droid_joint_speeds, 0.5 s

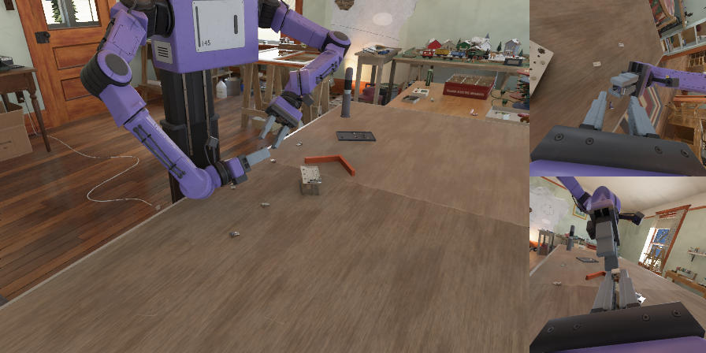R joints 63 45 58 77 61 -82 19, 453 -110 122, 15 97 17, 86 -21 46, 12. L joints 62 36 88 108 61 35 36, 436 -71 148, 15 -76 -64, -48 -62 62, 38. Torso joints 814. Base. Camera 1161 -746 524, -66 60 -45, 67 74 0

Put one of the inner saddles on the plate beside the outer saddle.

[0.00, 0.00, 0.00, 0.00, 0.00, 0.00, 0.00, 1.00, -0.01, -0.04, -0.01, -0.04, -0.02, -0.01, 0.01, 0.60, 0.000, 0.000, 0.000, 0.000]
